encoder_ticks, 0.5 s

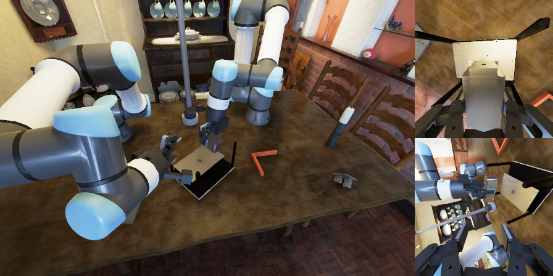R joints 6 41 48 26 59 115, 562 -109 1070, -82 43 -38, 25 -33 -91, 59. L joints 29 1 115 124 82 62, 408 36 953, 5 -18 -98, -54 82 -18, 49. Camera 957 -89 1446, -74 15 -66, 20 98 0
2116,2517,2590,2339,2723,3352,59,2380,2059,3358,3460,2987,2758,49

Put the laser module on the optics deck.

2116,2517,2591,2340,2723,3353,59,2422,2102,3327,3451,3008,2555,40
